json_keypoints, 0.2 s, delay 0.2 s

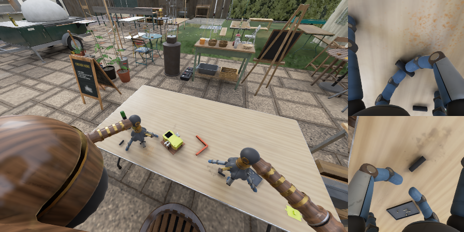R 487 -209 811, 0 0 -100, 97 -24 0, 26, tips 0 -23 163, 146 0 157, 0 22 163, -145 0 159. L 494 480 765, 0 0 -100, -62 -78 0, 7, tips 0 12 162, 132 0 169, 0 -14 163, -131 0 169. Base. Head 23 46. Camera 109 32 1638, 64 27 -72, 38 -92 0
{"right": {"points": [487.0, -208.8, 931.0, 464.5, -203.4, 811.0, 509.1, -214.6, 810.9], "thumb": [0.0, -23.1, 162.8], "index": [146.0, -0.2, 157.5], "middle": [0.0, 22.5, 162.6], "ring": [-144.7, 0.0, 158.9]}, "left": {"points": [494.4, 480.0, 885.4, 486.0, 469.9, 765.4, 502.6, 490.8, 765.4], "thumb": [0.0, 12.2, 162.4], "index": [132.2, 0.0, 168.6], "middle": [0.0, -14.1, 162.8], "ring": [-130.5, 0.0, 169.5]}, "base": [0.0, 0.0, 0.000], "head": [0.394, 0.799]}

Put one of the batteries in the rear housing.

{"right": {"points": [487.0, -208.8, 931.0, 464.5, -203.2, 811.0, 509.2, -214.4, 811.0], "index": [146.6, -0.2, 157.5], "middle": [-0.1, 22.8, 162.8], "ring": [-146.6, 0.0, 157.6]}, "left": {"points": [494.7, 480.1, 905.2, 488.3, 472.5, 785.2, 500.8, 488.2, 785.2], "thumb": [0.0, 7.6, 158.7], "index": [125.5, 0.0, 172.5], "middle": [0.0, -6.8, 157.0], "ring": [-121.8, 0.0, 174.9]}, "head": [0.392, 0.799]}
